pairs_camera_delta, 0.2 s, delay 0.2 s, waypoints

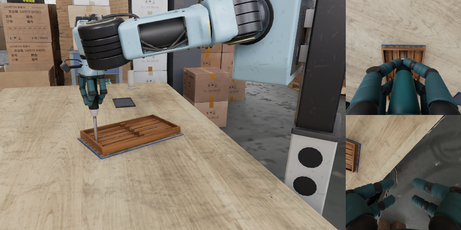R 141 -289 1269, -2 95 32, 50 -27 82, 30, tips 19 -23 109, 19 23 109, -19 23 109, -19 -23 109. L -251 -45 906, -2 95 32, -62 -26 74, 1, tips 20 7 129, 19 -10 131, -19 -5 129, -19 7 131. Base. Camera 411, 2 -95 -32

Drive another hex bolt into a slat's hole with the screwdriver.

R: position x=-1 y=+0 z=+0 rotation rx=-0.2 ry=-0.2 rz=-0.1 grip=+1 thumb thumb_x=+0 thumb_y=+0 thumb_z=+0 index index_x=+0 index_y=+0 index_z=+0 middle middle_x=+0 middle_y=+0 middle_z=+0 ring ring_x=+0 ring_y=+0 ring_z=+0 | L: position x=+0 y=-9 z=-3 rotation rx=-0.1 ry=+0.6 rz=-0.6 grip=-1 thumb thumb_x=-2 thumb_y=-8 thumb_z=-3 index index_x=+0 index_y=+18 index_z=-9 middle middle_x=+0 middle_y=+12 middle_z=-6 ring ring_x=+0 ring_y=-15 ring_z=-8 | base forward=+0 left=+0 turn_left=+0.0
